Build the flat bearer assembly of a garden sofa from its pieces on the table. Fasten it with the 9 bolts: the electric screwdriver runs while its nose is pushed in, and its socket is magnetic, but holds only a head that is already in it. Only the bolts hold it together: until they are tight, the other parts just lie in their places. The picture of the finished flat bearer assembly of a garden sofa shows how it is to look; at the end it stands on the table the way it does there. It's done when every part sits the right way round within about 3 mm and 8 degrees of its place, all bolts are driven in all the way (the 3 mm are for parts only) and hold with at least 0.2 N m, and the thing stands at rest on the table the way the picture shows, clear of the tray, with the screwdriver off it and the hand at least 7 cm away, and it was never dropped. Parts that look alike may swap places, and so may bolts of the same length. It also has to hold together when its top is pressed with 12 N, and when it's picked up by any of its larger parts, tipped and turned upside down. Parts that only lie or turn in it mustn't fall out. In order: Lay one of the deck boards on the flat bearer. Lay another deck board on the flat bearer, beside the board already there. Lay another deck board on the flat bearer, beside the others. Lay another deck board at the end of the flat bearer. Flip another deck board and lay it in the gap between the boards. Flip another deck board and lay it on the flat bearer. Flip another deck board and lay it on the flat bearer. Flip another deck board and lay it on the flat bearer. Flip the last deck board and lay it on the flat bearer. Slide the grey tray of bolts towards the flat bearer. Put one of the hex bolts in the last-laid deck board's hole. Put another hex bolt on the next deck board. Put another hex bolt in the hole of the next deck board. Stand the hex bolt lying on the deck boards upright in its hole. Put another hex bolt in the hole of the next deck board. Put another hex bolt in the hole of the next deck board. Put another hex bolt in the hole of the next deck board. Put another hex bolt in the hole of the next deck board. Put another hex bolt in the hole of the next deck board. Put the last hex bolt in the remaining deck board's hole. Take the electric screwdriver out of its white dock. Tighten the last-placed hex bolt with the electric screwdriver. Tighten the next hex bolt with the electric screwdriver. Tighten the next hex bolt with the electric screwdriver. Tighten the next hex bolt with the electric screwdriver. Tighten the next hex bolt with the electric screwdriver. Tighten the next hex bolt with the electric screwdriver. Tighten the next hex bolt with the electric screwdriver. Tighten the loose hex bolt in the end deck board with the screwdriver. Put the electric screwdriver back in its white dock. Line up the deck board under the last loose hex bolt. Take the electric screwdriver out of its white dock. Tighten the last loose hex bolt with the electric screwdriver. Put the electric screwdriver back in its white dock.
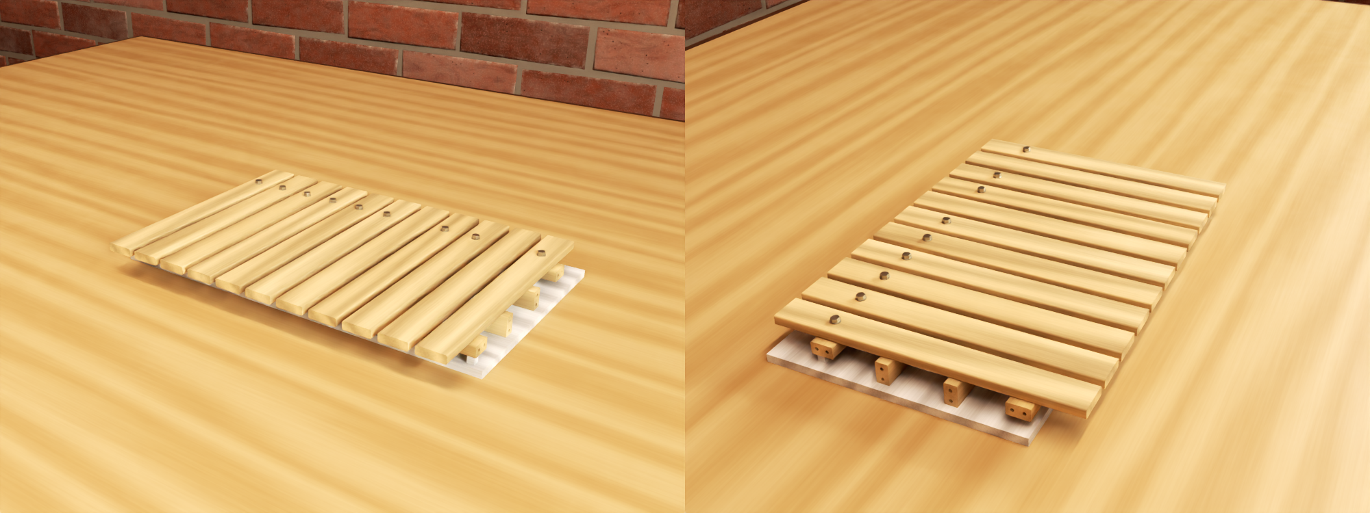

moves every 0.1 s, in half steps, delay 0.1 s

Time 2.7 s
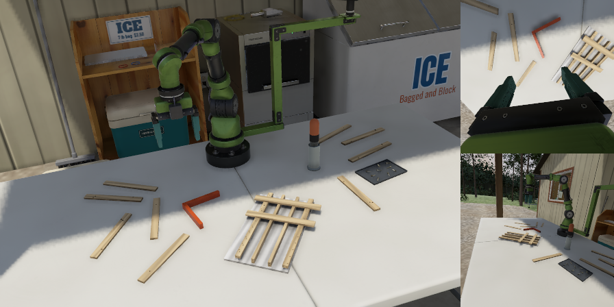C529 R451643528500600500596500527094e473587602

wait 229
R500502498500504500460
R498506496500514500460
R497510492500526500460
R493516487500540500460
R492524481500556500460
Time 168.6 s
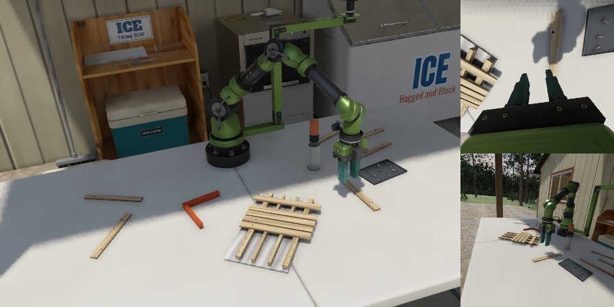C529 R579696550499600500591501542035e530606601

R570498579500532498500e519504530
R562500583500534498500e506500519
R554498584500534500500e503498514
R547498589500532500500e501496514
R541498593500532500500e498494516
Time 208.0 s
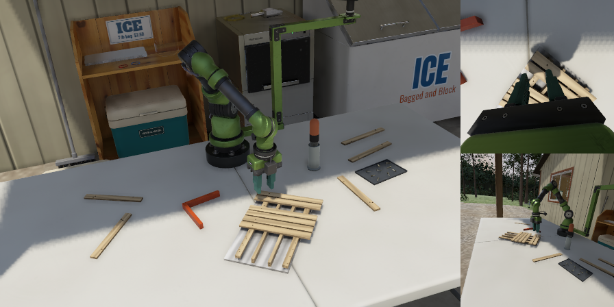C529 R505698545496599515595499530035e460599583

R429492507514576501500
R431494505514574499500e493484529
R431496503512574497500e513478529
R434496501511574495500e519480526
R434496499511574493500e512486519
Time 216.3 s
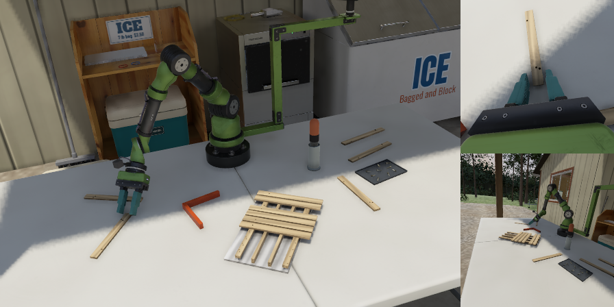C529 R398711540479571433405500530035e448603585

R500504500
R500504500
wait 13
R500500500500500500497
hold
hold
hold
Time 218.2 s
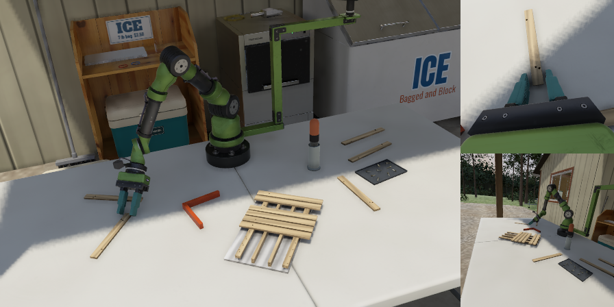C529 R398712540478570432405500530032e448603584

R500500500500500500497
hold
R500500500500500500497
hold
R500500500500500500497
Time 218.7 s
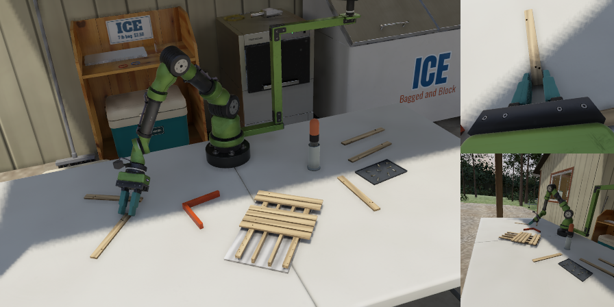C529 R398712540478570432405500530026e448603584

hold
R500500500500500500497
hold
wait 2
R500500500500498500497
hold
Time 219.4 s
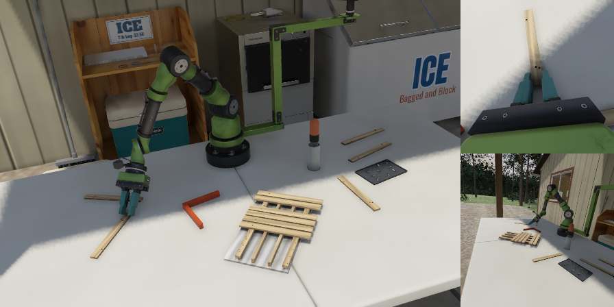C529 R398712540478570432405500531022e448603584

hold
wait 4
R500498500
R500490500502500500500
R504478502506500499500
R511462507513498495500
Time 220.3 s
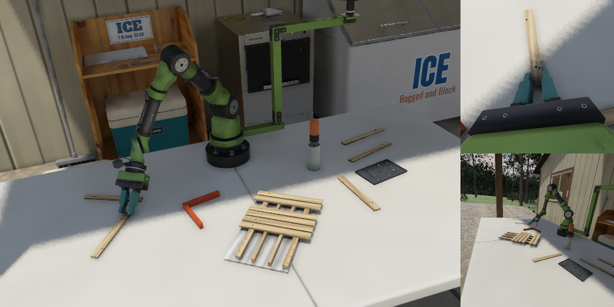C529 R399709540479572434404500530022e449601586

R517450512519498494500
R519444514525496492500e553458537
R520442516529496491500
R522444520531496491500
R524446522533496491500
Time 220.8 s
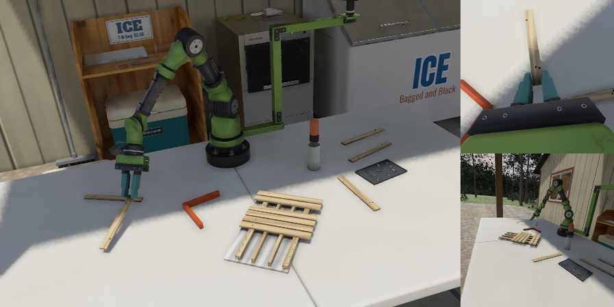C529 R404694545487587452403500526022e463591596

R526448523533496491500
R530446525537496490500
R535436534548494487500
R538428540558492486500
R544428545564492486500
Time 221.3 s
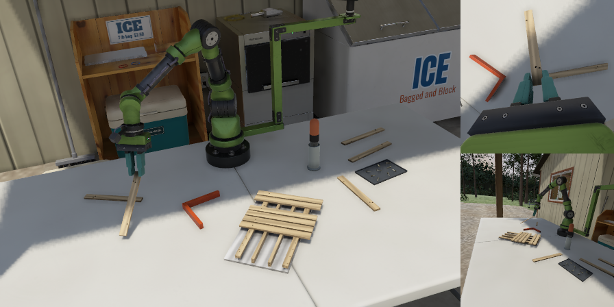C529 R411680552496599484402500522022e472588598

R548434547568492487500
R549444549568492487500
R551456549568492487500
R553472550570492487500
R552486547567492489500
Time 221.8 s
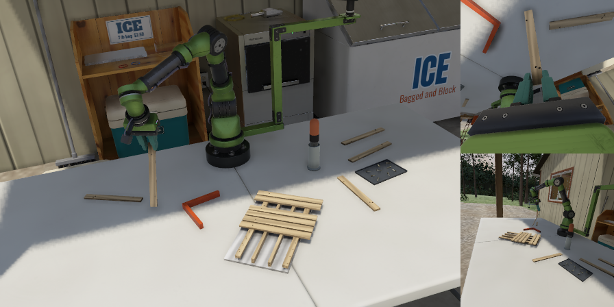C529 R425664566505586550401499513022e477593588

R544500539561494490500
R538512524551496493500
R526520501535496495500
R514520477519498496500
R505518454500500498500
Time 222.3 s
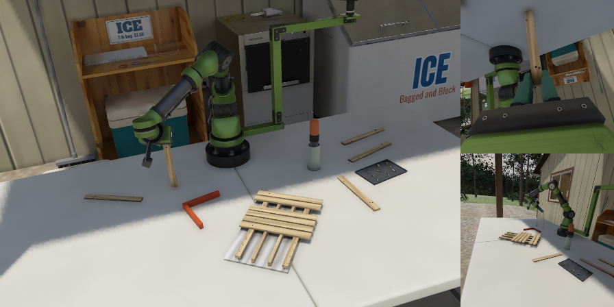C529 R433666570506560580400499508022e481602575

R498518438486500501500
R495520427478500500500
R493522425474500501500
R491526425472500503500
R493532427470500503500
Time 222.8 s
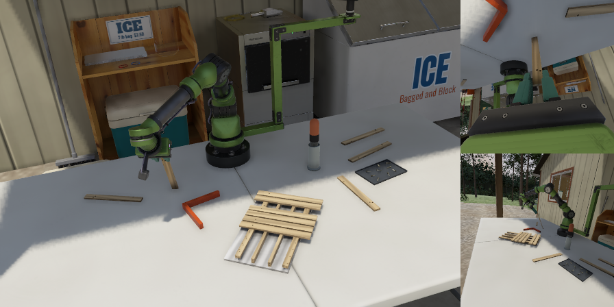C529 R432671553505572569400499508023e478607570

R495538429470500501500
R495542431470500501500
R495548433470500503500
R494552435468500503500
R496560439468500503500
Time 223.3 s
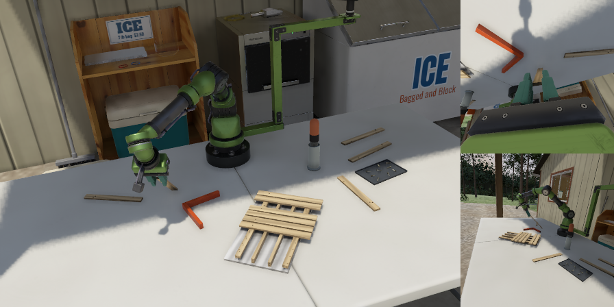C529 R430684533504589546400500508023e476613565

R496564443468500503500
R495564451470500503500
R494562457470500503500
R497556466472502503500
R499548474476502502500
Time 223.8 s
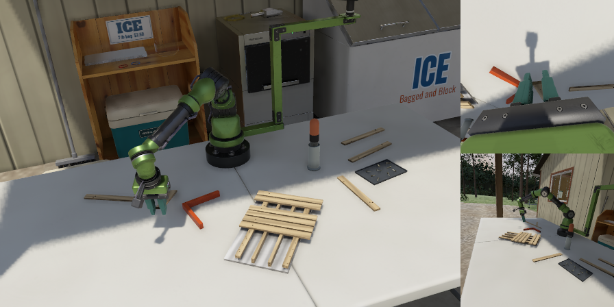C529 R429700520501598521400500508023e476616563

R500540482480500502500
R499536488484500502500
R499532490486500501500
R499530492488500501500
R501526494490500501500
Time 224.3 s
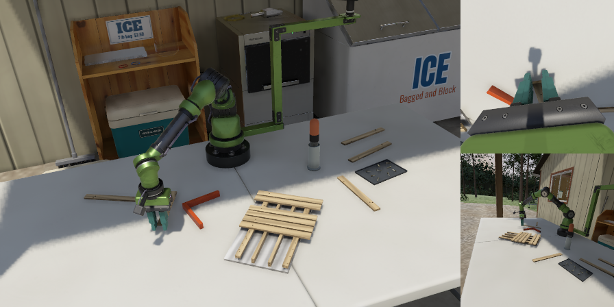C529 R429710517500600507400500508022e476616563

R501522494490500501500
R498516496492500501500
R498510498
R500504500498500500500
hold
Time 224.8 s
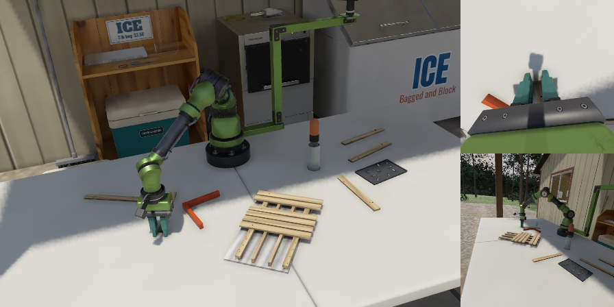C529 R429714516500600500400500508022e476616562

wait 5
R500500500500500500513
hold
hold
hold
hold
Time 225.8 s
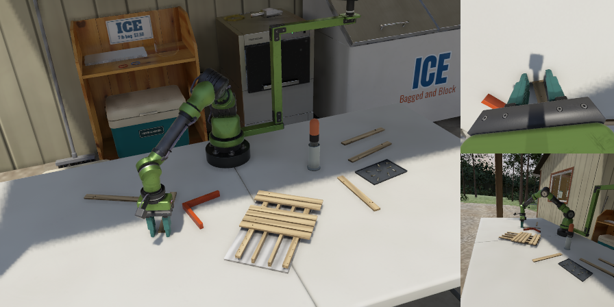C529 R429714516500600500400500508035e476616563

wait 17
R500494500
R500486500
R501478508
R500470520
R502464538
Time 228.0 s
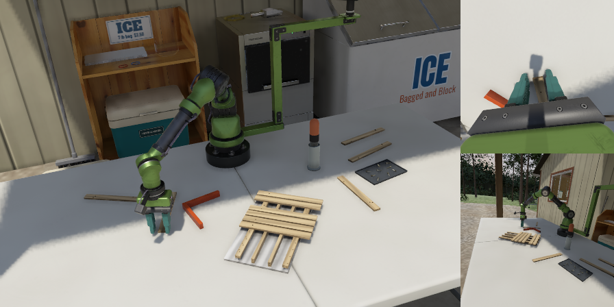C529 R429710518500600500400500508035e477612565

R504462557
R507468573
R508476585
R508488583
R507496575
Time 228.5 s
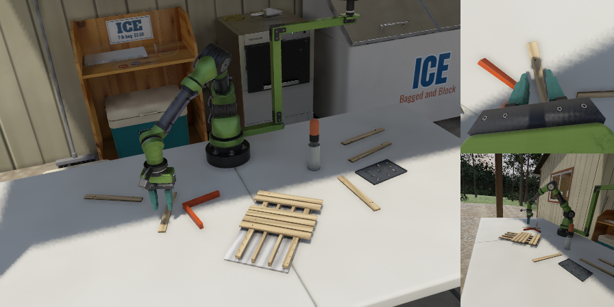C529 R431702536500600499400500508035e479601575

R507502555
R504504537
R502504518
hold
hold
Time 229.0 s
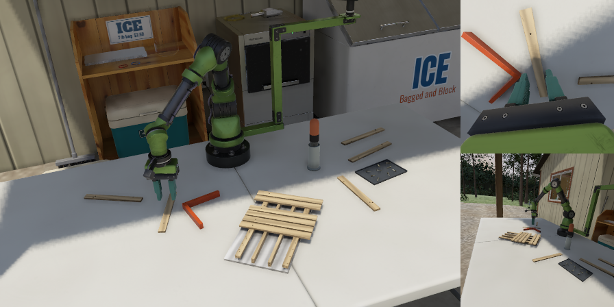C529 R432703547500600500400500508035e480596583

R500500500
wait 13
R500506500
R500514498
R499526492500498500500e489510485
R497536488
R497536490500498500500
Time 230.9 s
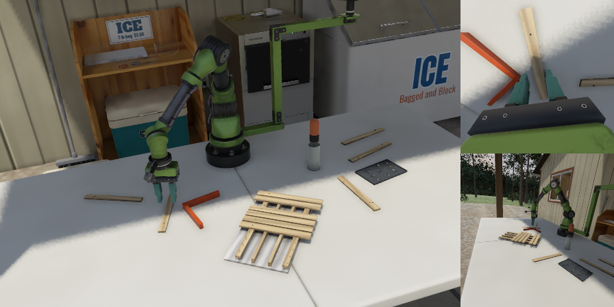C529 R432707545500600500400500507035e478598579

R499530494
R498524496
R500518500
R500510500
R498506500
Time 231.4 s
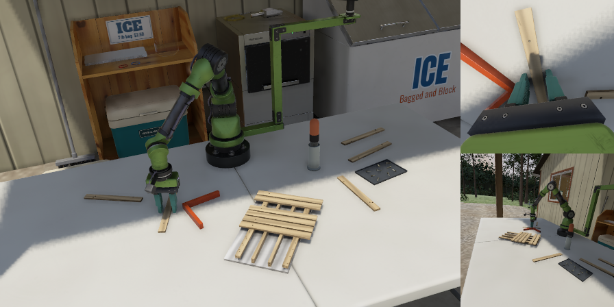C529 R431714544500600500400500507035e476601576

hold
R500502500
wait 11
R500500500
R500494500
R500492500500500500497
hold
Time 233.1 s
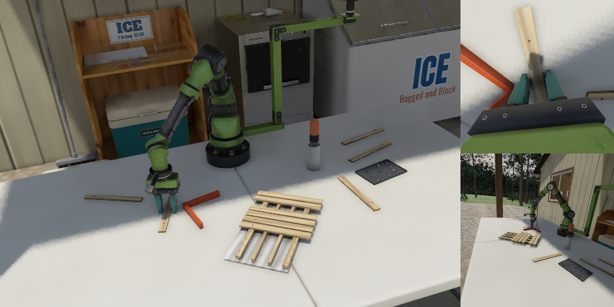C529 R431714544500600500400500507035e476601576

hold
R500500500500500500497
hold
R500500500500500500497
hold
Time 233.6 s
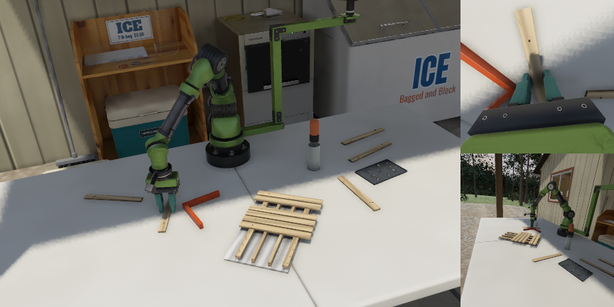C529 R431713544500600500400500507029e476601576

R500500500500500500497
hold
R500500500500500500497
hold
hold
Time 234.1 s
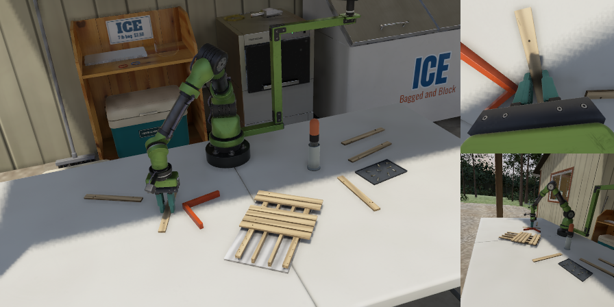C529 R431713544500600500400500507022e476601576

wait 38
R500494500
R500486500
R504478498500494500500
R512472497500486500500
R522470496500470500500
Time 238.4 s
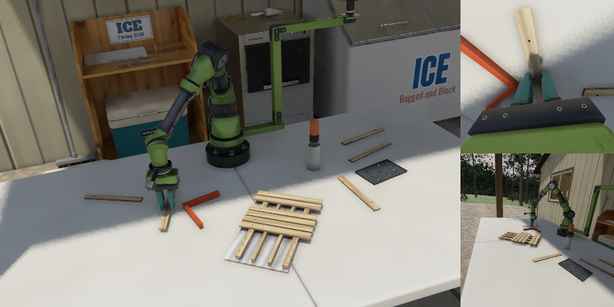C529 R432710544500600500400500503022e477600577

R533472495500456500500
R543478494500442500500
R551484495500432500500
R553486493500426500500
R555486491500424500500
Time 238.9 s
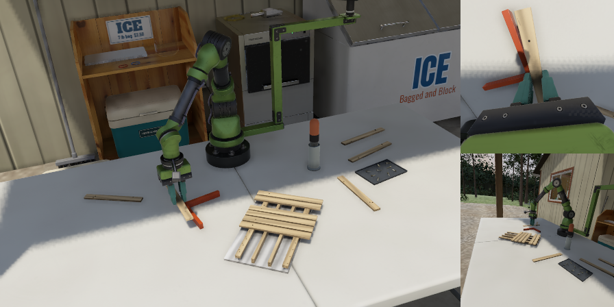C529 R443703543500600500411500454022e480594586

R557488492502424500500
R557488490502424500500
R557488490500426500500
R557488492500426498500
R555490493500424498500
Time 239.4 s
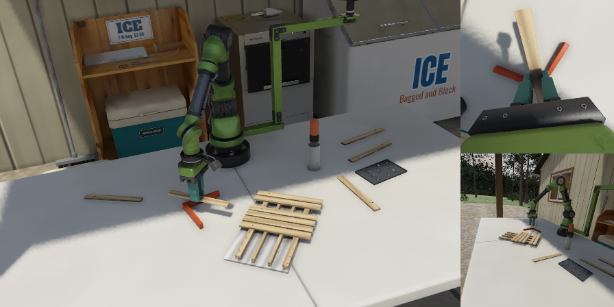C529 R459700540499600500465500406022e482590592

R553492493500424500500
R555494493500426500500
R557494492500426498500
R555494491500424498500
R553496491500424500500
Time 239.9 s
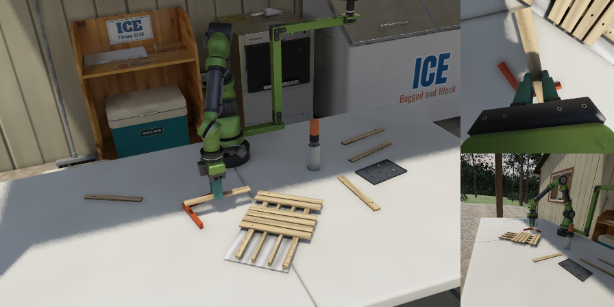C529 R474698538500600500536500407022e483589595

R555498491500424500500
R555496491500426500500
R555496491500426500500
R555498491500424500500
R555502491500424500500
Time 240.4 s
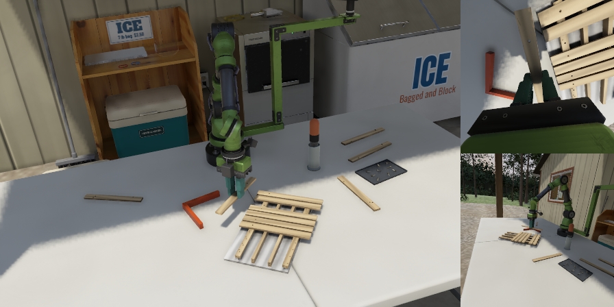C529 R489697536500600500589500454022e485589595

R555504491500424498500
R555504491500426498500
R553504491500426500500
R553506491500424500500
R553508491500424500500
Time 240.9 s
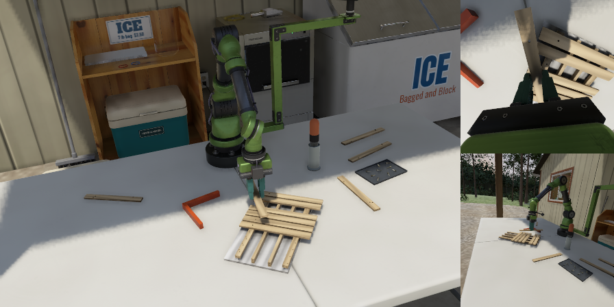C529 R505698533500600500595500531022e488591591

R553508491500424500500
R555504491498424500500
R553506493500430500500
R549510493500436500500
R539516494500448498500
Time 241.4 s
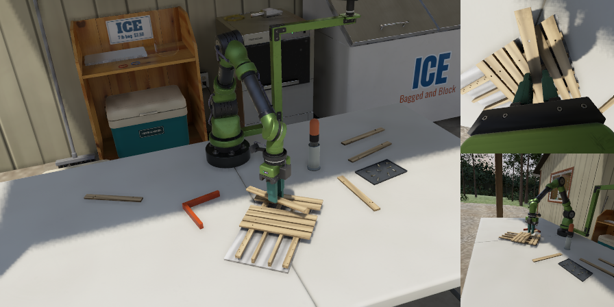C529 R520700531499600500554500584022e491595585

R526518497500464498500
R514514497498480500500
R506512499498492500500
R502506498500498500500
R500502500
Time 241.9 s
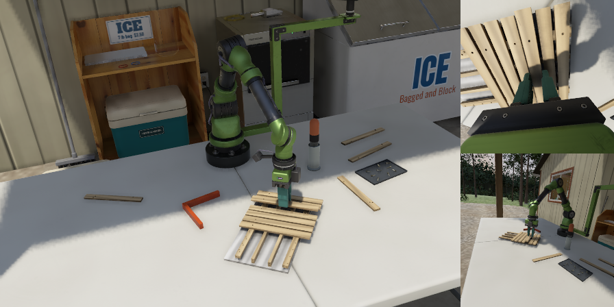C529 R524704531500600500537500593022e492597582

hold
hold
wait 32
R500504500
R500508500
R500510500
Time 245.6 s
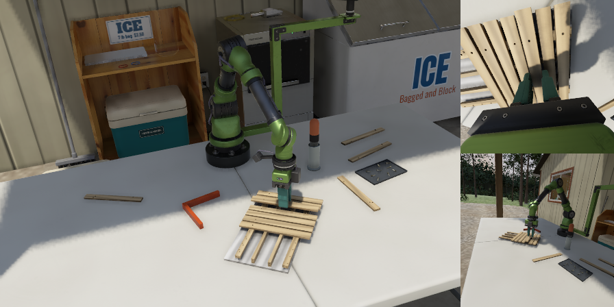C529 R524704531500600500537500593022e492598582

R500512500
R500510500
R500506500
hold
hold
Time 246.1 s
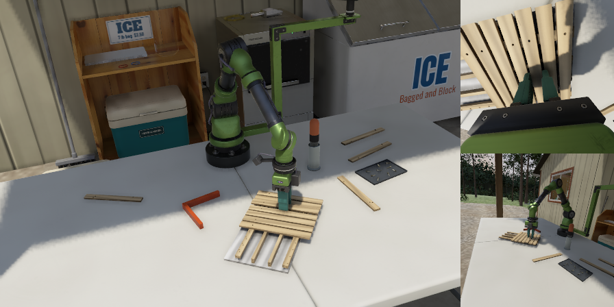C529 R524707531500600500537500593022e492599580

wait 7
R502500500
hold
R502500500500498500500
hold
hold
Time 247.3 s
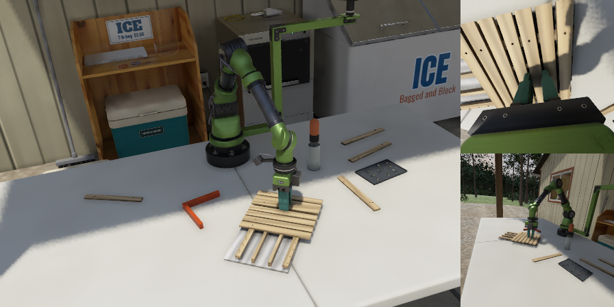C529 R524707531500600500536500593022e492599580

hold
hold
hold
hold
R500500500500500500513
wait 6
R500490500
R498478500
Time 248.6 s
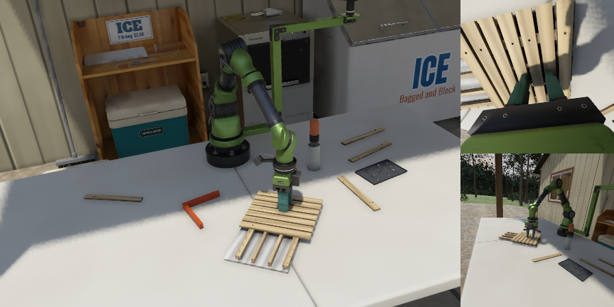C529 R524707531500600500536500593035e492598581

R498474500
R500476500
R502484500
hold
R500500500
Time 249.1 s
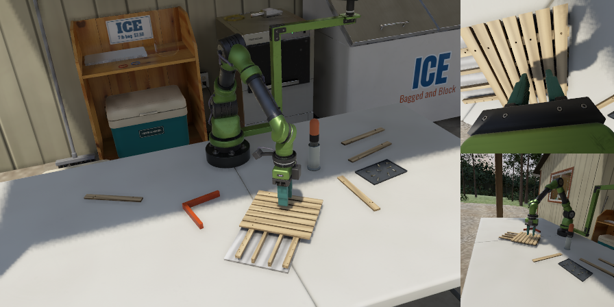C529 R524701531500600500536500593035e491596583

hold
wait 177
R492498501502500502500
R479498506502500504500
R461494512501498506500
R440492518503498510500
